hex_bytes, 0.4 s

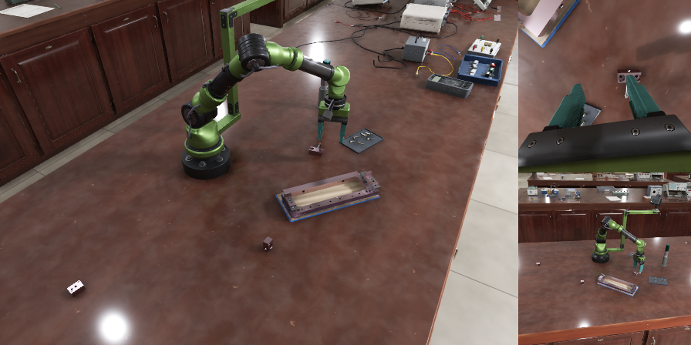R 229 716 1062, 0 100 0, -97 0 22, 62. Camera 1572, -1 63 77, 100 2 0

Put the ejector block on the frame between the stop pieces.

7119FE9AE7FF8029AD56F
